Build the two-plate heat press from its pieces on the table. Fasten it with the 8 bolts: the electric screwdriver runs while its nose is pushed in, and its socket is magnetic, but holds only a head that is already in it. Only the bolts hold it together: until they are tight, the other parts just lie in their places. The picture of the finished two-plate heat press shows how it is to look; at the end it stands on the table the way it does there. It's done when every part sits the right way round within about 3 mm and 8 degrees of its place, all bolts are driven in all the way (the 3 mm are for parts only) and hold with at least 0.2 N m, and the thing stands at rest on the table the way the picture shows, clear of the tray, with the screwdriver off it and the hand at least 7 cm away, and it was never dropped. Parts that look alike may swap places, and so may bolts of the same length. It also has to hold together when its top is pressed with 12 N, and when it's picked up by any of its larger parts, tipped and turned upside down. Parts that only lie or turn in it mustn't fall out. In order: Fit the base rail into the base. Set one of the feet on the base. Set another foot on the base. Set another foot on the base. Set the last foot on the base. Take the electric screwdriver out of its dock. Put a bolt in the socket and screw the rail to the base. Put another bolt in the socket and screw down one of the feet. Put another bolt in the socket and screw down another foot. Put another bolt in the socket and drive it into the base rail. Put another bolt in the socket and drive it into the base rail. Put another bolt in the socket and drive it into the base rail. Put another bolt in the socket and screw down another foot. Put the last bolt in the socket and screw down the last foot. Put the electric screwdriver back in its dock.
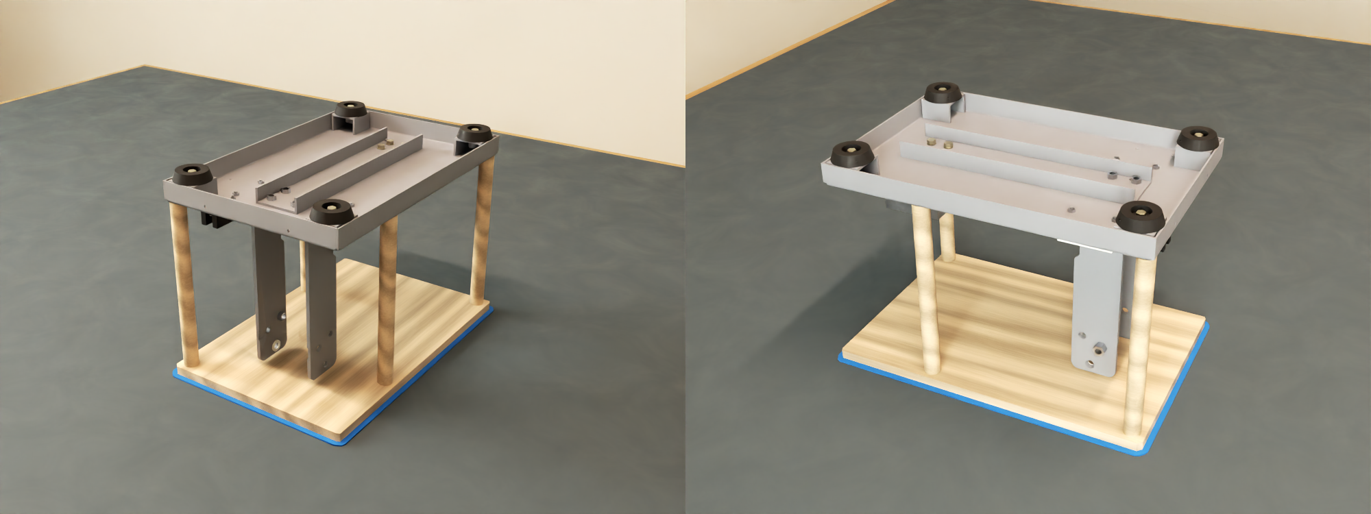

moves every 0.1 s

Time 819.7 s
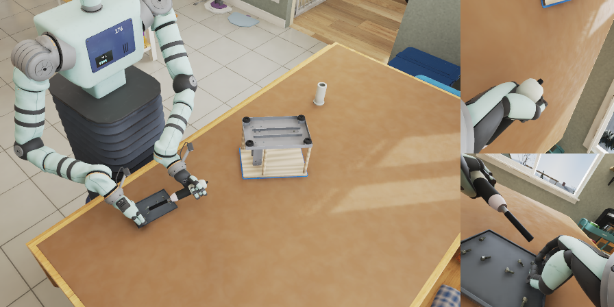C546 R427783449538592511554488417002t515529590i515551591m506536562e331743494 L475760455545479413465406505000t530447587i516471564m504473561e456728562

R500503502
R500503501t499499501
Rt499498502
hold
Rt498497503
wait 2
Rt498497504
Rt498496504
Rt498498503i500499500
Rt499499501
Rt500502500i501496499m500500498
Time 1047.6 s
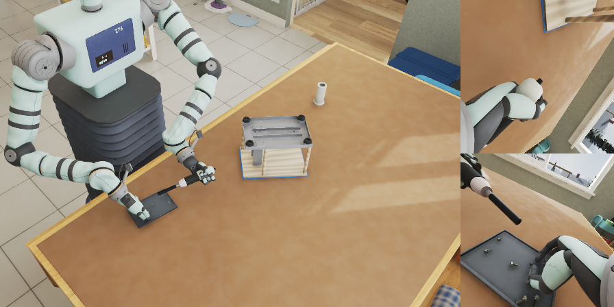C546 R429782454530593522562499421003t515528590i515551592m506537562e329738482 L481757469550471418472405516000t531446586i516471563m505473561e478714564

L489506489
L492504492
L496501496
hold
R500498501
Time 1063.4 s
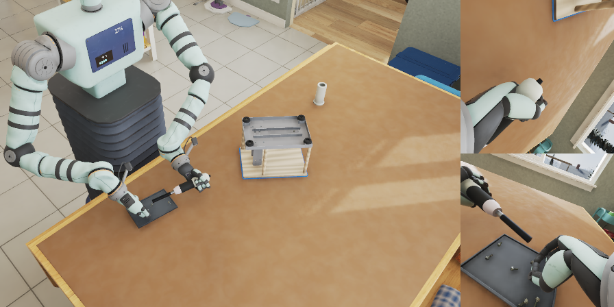C546 R429780455531590529559505420000t515534590i516545591m506538553e330737481 L478760464550472418472405516000t531446586i516471563m505473561e473716560

R501488500516505499500
R501489501517505499500
R501490501517506499500
R501490500517506499500
R501490501517505499500
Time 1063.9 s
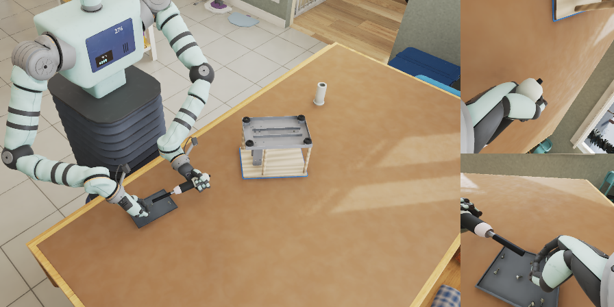C546 R430774455538575555550533420000t515534590i516545591m506538552e331734476 L478760464550472418472405516000t531446586i516471563m505473561e473716560

R501490501517506499500t501505497
R501490501516506499500
R504492503510503499500
R506495504504501499500
hold
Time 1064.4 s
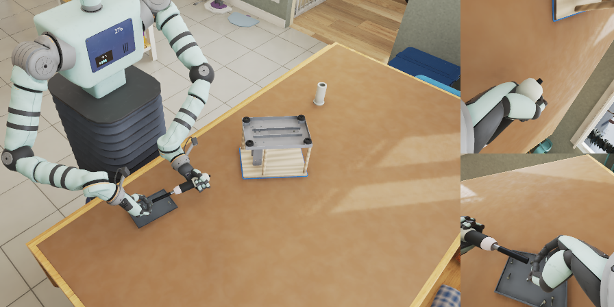C546 R433770456543562565546548425000t515534590i516545591m506538552e333733473 L478760464550472418472405516000t531446586i516471563m505473561e473716560

R501497502
R500498501500500500500
hold
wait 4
R500498502
R501499503
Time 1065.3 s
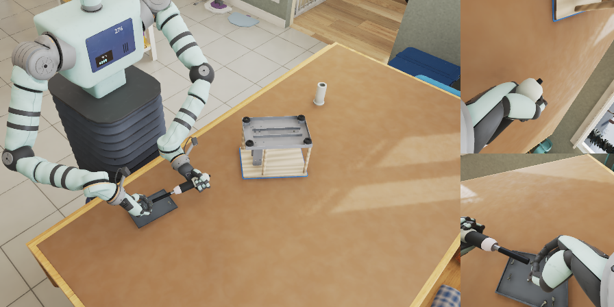C546 R433770456543562566546548425000t515534590i516545591m506538552e333733473 L478760464550472418472405516000t531446586i516471563m505473561e473716560

R502499503500500501500
R503498502
R502498502
hold
R500499503
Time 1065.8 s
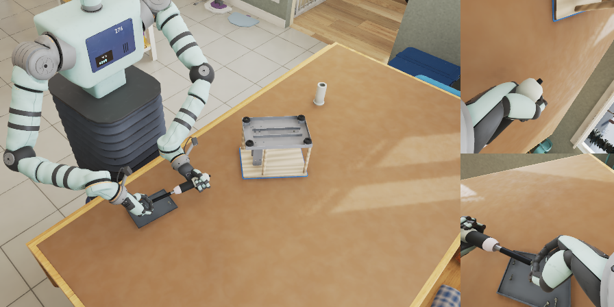C546 R434770457543562566545548425000t515534590i516545591m506538552e334733473 L478760464550472418472405516000t531446586i516471563m505473561e473716560

R500500503
R500500502499499501500t502505497
R501498501497497504500
R501498501495495508500
R501497501494493511500
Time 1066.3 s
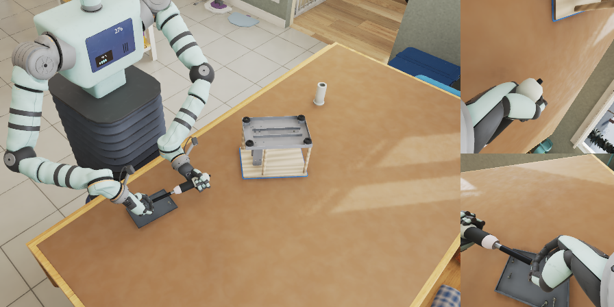C546 R434771457536567565545548425000t515534590i516545591m506538552e336732471 L478760464550472418472405516000t531446586i516471563m505473561e473716561

R501496501493493511500
R501496501493494510500
R500497501495495508500
R500497501
R500498501498499500500
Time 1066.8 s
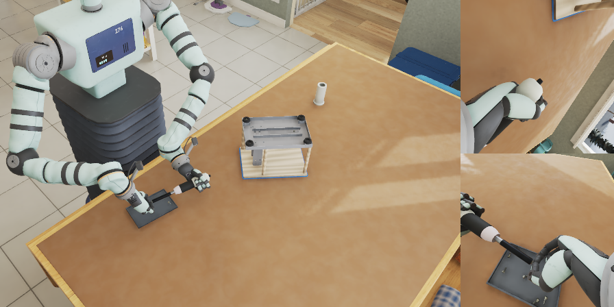C546 R434771457519577561545548425000t516534590i516544591m506538552e341728465 L478760464550472418472405516000t531446586i516471563m505473561e473716560

R500497502494501498500
R500497502490502496500
R499498503487502494500
R499498503485502493500
R499498503484502493500
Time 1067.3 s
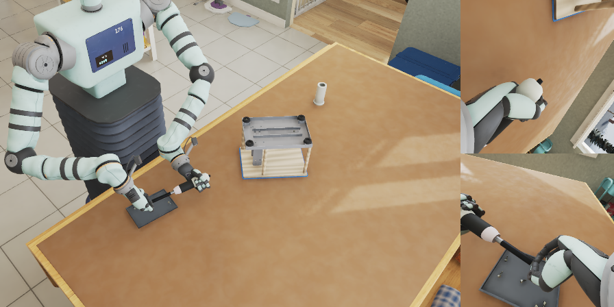C546 R434770456527586544546528416000t516534590i516544591m506538552e337731469 L478760464550471418472405516000t531446586i516471563m505473561e473716560

R500499502485502494500
R500499502485502494500
R499499503485502493500
R499499503485503493500
R500499502484503493500
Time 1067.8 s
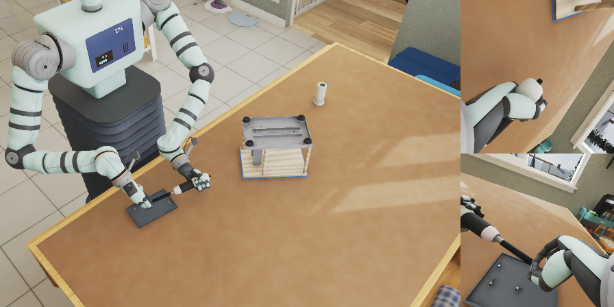C546 R434770456539590517544498410000t516534590i516544591m506538552e332737479 L478760464550471418472405516000t531446586i516471563m505473561e473716560

R500499502484502493500t500505497
R500499503485502493500
R499499503485503493500 Lm499488486
R499499502484503493500
R500499502484503494500e498507519
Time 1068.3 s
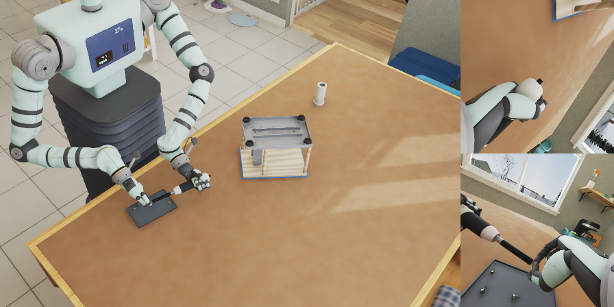C546 R434770456551585489538467414000t516534589i516544591m506538552e329742491 L478760464550471418472405516000t531446586i516471563m504473561e473716560

R500499502488503497500t500506497 Lm500488486
R501498502494503504500
R501498502501502509500
R501498501509500509500 Li502491478
R501498500513498508500
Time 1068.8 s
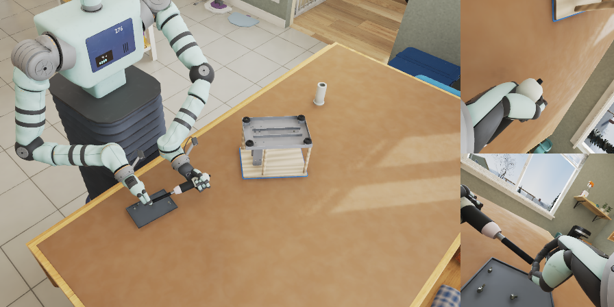C546 R434770456544588483537465414000t515535589i516544591m506538552e332743493 L478760464550472418472405516000t531446586i516471563m504473561e473716560

R500498500514498507500 Lm501488486
R500497501515498507500
R500497501515497507500
R501497500515497507500t500503499i500497498
R501498500515498508500i500497499m500500502
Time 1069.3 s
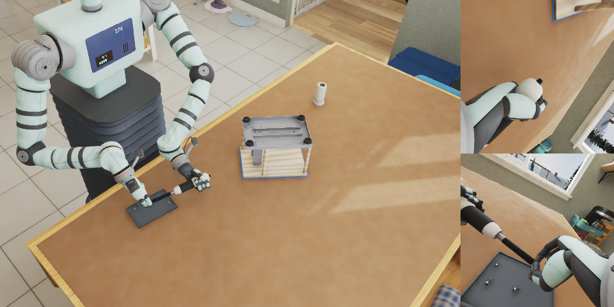C546 R434770456532594511544495410000t515535589i516544591m506538552e337742486 L478760464550471418472405516000t531446586i517471563m505473561e473716560

R500498500515498508500m500499503
R500498500515498507500
R500498500515498507500e513493482
R500498500515497507500m500500501
R500498500515497507500
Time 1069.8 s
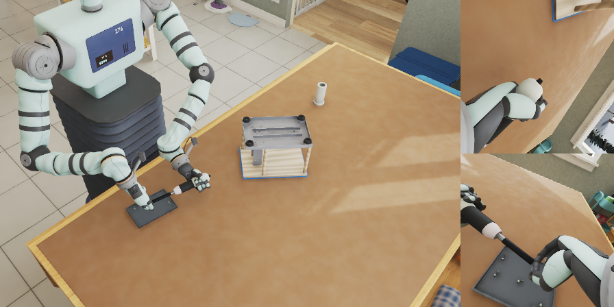C546 R434770457519591536546524415000t515535590i516544591m506537555e343739478 L478760464550471418472405516000t531446586i517471563m505473561e473716560

R501498500515498507500 Lt497490494
R501499500513498507500
R500499501509498505500
R499498501505499502500
Li501491479
